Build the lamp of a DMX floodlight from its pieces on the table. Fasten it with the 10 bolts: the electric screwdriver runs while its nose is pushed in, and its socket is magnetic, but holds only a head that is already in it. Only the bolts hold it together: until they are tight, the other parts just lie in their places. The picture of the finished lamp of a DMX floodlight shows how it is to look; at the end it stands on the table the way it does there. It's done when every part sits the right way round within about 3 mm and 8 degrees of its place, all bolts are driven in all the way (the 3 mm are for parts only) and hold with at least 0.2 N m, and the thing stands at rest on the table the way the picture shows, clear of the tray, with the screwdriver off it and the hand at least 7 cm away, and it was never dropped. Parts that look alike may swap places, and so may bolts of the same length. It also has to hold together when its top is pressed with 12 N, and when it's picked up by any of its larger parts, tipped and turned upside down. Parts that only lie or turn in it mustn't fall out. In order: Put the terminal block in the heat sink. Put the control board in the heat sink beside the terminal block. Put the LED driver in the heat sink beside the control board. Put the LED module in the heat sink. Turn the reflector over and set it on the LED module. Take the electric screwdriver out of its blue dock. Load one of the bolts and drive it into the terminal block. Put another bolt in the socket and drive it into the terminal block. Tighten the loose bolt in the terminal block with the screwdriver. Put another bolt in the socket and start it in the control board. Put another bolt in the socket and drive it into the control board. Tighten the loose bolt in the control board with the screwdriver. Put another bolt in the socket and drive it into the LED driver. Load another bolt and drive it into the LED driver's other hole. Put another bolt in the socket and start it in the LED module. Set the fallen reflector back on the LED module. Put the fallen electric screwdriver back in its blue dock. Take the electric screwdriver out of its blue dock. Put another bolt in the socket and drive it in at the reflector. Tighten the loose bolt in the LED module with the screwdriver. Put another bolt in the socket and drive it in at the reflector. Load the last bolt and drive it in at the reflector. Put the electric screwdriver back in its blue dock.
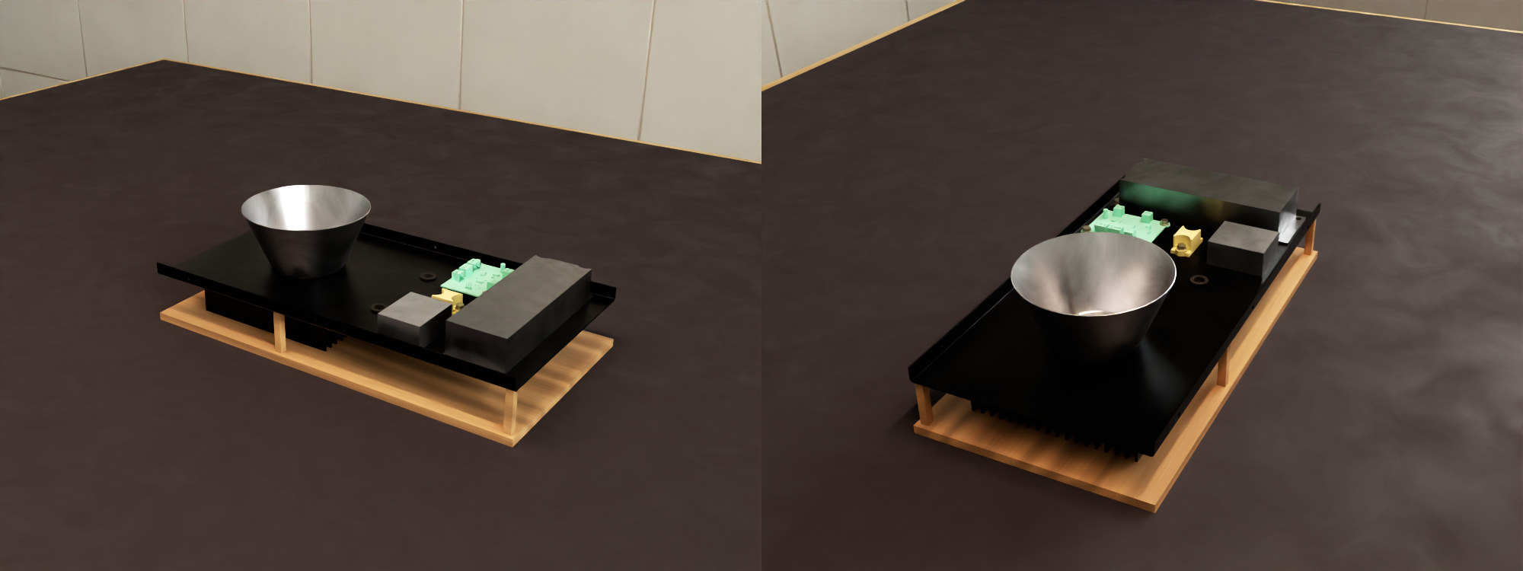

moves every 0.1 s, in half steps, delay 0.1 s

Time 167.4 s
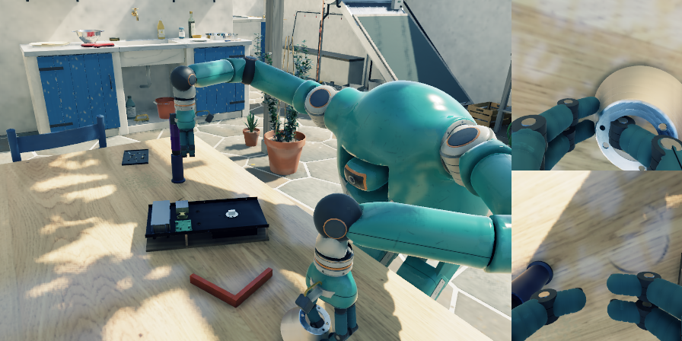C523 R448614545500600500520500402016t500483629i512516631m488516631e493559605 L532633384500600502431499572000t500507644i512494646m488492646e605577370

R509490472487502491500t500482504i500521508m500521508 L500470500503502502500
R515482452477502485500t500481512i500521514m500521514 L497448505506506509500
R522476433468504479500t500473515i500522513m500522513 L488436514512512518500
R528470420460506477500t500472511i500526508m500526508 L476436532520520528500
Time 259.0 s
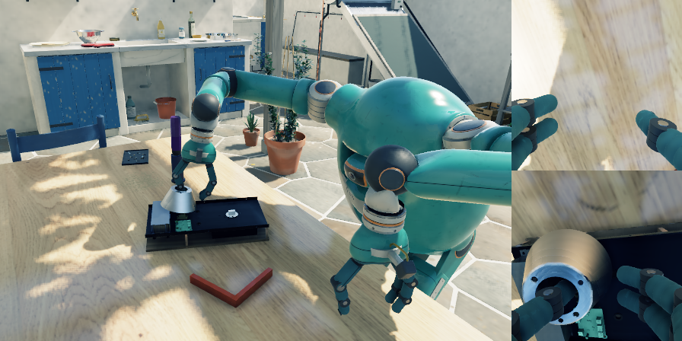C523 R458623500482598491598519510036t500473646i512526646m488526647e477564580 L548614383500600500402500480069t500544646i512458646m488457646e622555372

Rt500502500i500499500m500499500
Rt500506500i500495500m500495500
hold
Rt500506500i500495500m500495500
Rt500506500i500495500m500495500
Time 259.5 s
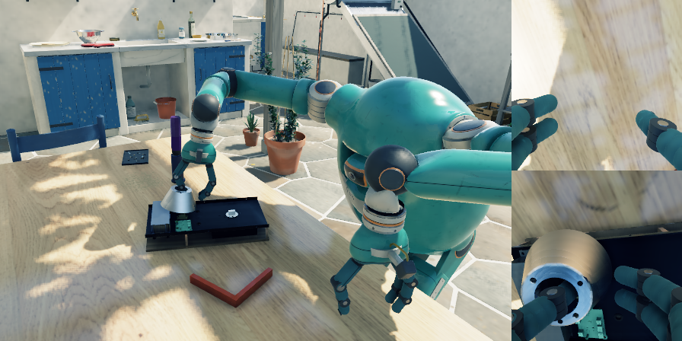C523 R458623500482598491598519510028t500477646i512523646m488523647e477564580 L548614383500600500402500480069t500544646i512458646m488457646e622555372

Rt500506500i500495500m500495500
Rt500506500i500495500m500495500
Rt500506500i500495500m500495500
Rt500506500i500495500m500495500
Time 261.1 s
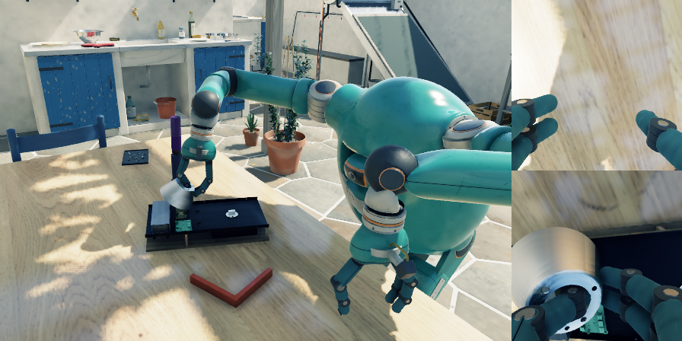C523 R458621500482598491598519510000t500494645i512510646m488509646e477564580 L548614383500600500402500480069t500544646i512458646m488457646e622555372

hold
hold
hold
hold
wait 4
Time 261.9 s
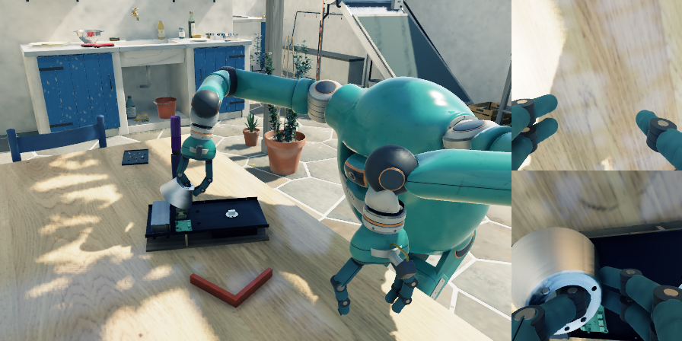C523 R458621500482598491598519510000t500494645i512510646m488509646e477564580 L548614383500600500402500480069t500544646i512458646m488457646e622555372

hold
hold
Ri500494497
hold
hold
Ri500495498
Rm500497499
hold
hold
hold
hold
Rt500504498
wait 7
Ri500494498
hold
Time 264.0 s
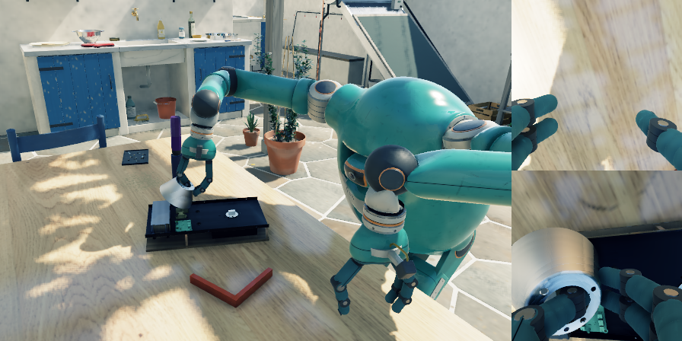C523 R458621500482598491598519510000t500493645i512509646m488509646e477564580 L548614383500600500402500480069t500544646i512458646m488457646e622555372

hold
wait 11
Rt500504499
R500494500
R500482500
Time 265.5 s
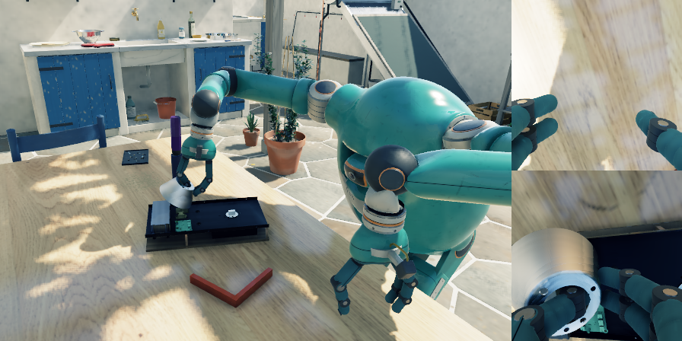C523 R458621500482598491598519510000t500493645i512509646m488509646e477564580 L548614383500600500402500480069t500544646i512458646m488457646e622555372

R498468499498504499500t500505498
R502456497492516495500
R503452495485530490500e506476509
R504458491481544485500
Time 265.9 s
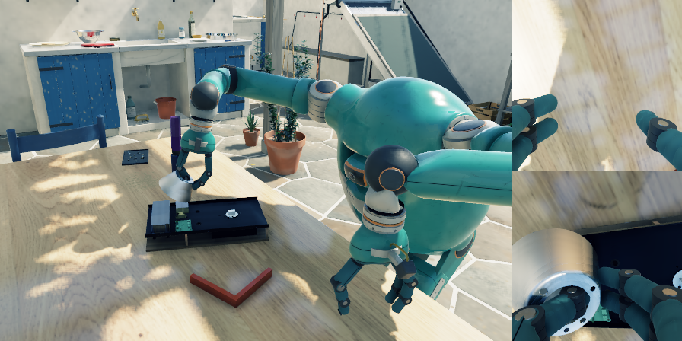C523 R458616500483598490598518508000t500493646i512508646m488509646e477562580 L548614383500600500402500480069t500544646i512458646m488457646e622555372

R504468486479552484500
R508482484479554481500
R510482480478552479500
R511484479479552477500
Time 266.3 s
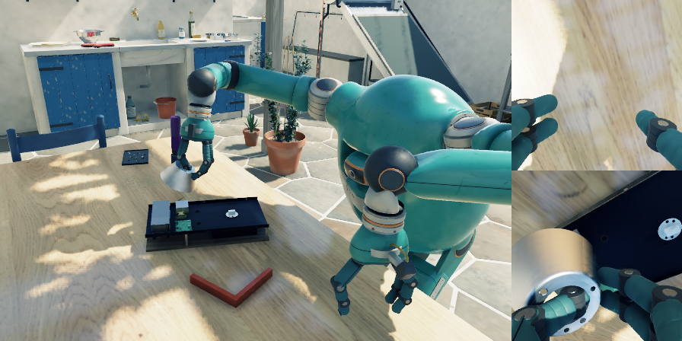C523 R460607497489597480595504468000t500493646i512508646m488509646e478559582 L548614383500600500402500481069t500544646i512458646m488457646e622554372

R511484476482552476500m500498499
R512486474481552474500
R513490473483552472500
R512490474484552473500e502496501
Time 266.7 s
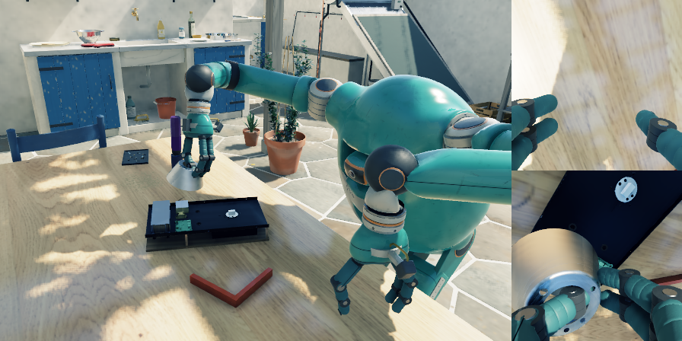C523 R462604492497595469574481436000t500493646i512508646m488509646e478559583 L548614383500600500402500481069t500544646i512458646m488457646e622554372

R514490475485550471500 Le500506500
R514490475485550469500e502498501
R514494475487550465500
R511484472486548467500
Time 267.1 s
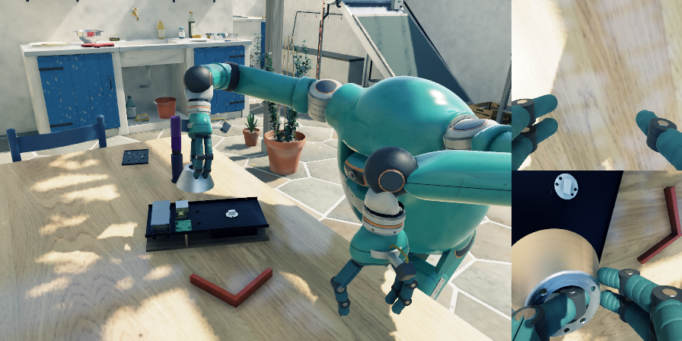C523 R465603487503592460544463418000t500493646i512508646m488509646e478560583 L548614383500600500402500480069t500544646i512458646m488457646e622554372

R515496474488546464500
R513490473488546464500
R513490473490546460500
R514490475492546461500
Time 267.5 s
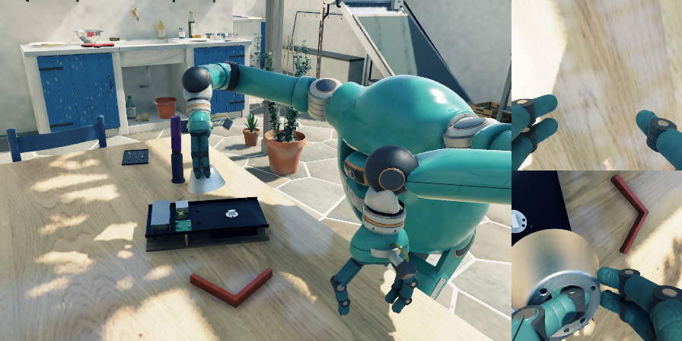C523 R468600481510586450502449414000t500493646i512508646m488509646e478560583 L548614383500600500402500480069t500544646i512458646m488457646e622553372

R514490475493544460500 L498498503502500501500t500507500i500493500m500493500
R514490475492542457500e499498497 L492494509508502505500t500515500i500485500m500485500
R512492474492542457500 L482488517517502511500t500522500i500478500m500478500e504506501
R513492473495540456500e498502496 L471480526528502516500t500516500i500482500m500482500
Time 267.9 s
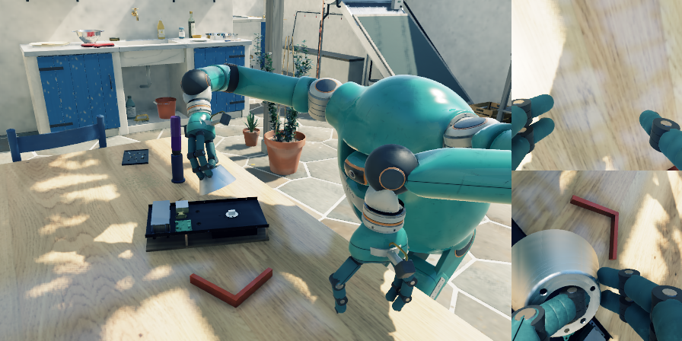C523 R472597474517578440454452425000t500493646i512508646m488509646e478561582 L547613384498600502402498481082t500550646i512451647m488451647e622553372

R513492473495540453500 L460472539538504522500t500511500i500489500
R511482472495540453500 L452460548542506530500t500506500
R515496474498536451500 L452468552547506531500
R513490473498534451500 L447464552549506532500t500501499
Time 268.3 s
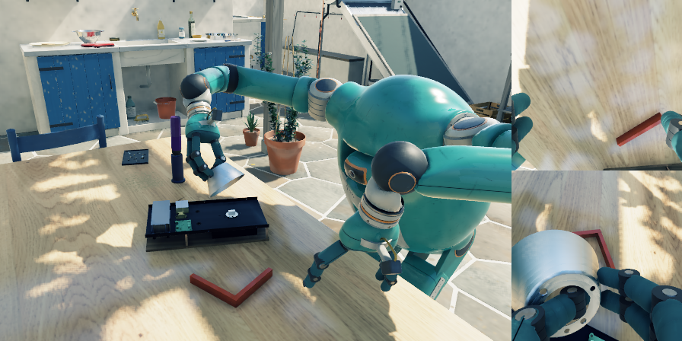C523 R474595468523569432421472446000t500493645i512508646m488509646e478562581 L539608392483595527402487482117t500568646i512433647m488434647e623554372

R513492473497534450500 L446466553550506533500t500499499
R512492474498534448500 L446466553549504534500
R515490474499532447500 L446464553548504536500
R513490473501530448500e495500492 L446466553546504535500
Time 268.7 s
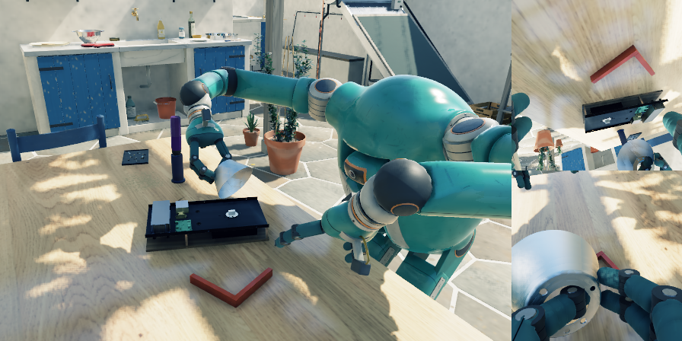C523 R478593462528559425405505468000t500493645i512508646m488509646e477564580 L527599404464573559407471479118t500568645i512433647m488434647e622557371

R513492473501528448500m500498500 L446468553547504533500e478544493
R515490474502528446500 L446468553549502534500
R514486475501524448500 L444464557548502536500
R513498477501520451500 L443474561545502534500
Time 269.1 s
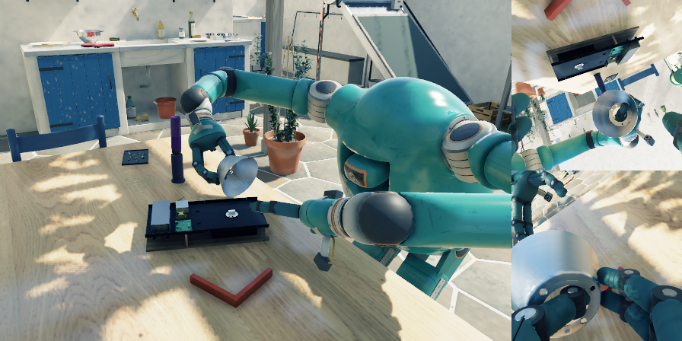C523 R481590456532548418410542489000t500493645i512508646m488509647e476563578 L515591416451537579416457468118t500568645i512433647m488434647e618566370

R509494479501518458500 L441474564540500531500
R507496486501512469500 L447482566527500520500
R504498493500508481500 L458492561517500511500
R501498498501504491500 L472494544
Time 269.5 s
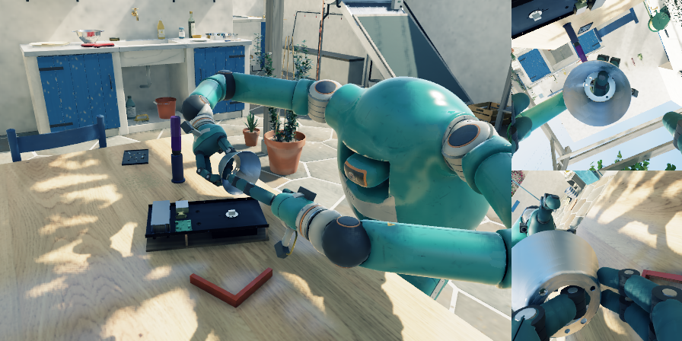C523 R483589452535539415426568500000t500493645i512508646m488509647e475566576 L502585429448504585425450456118t500568645i512433647m488434647e607581370

R500500500 L485500526
L494500513
hold
hold
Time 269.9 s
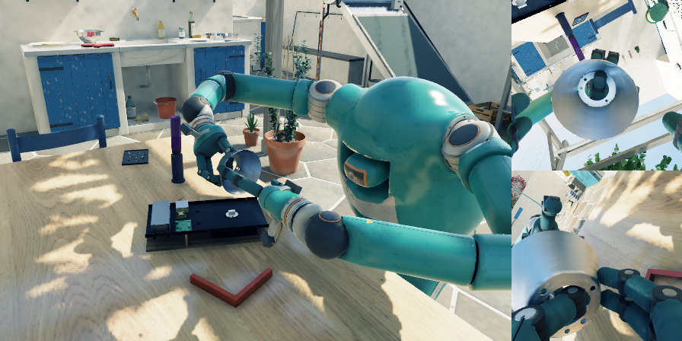C523 R483589452535538415429571502000t500493645i512508646m488509647e475566576 L498584436448500585426450455118t500568645i512433647m488434647e602585371

hold
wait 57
L499500502501498503500
L497500512501494503500
L494500524499492504500
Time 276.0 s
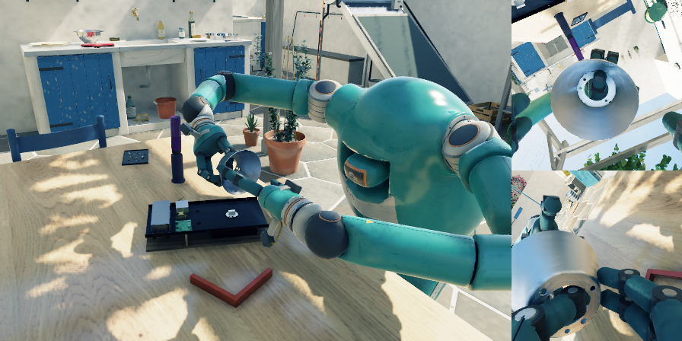C523 R483589452535538415429570502000t500493645i512508646m488509647e475566576 L498584436447500585427450454118t500568645i512433647m488434647e602585371

L489500531498492503500
L485500531499494502500e484498502
L485500526
L487500520
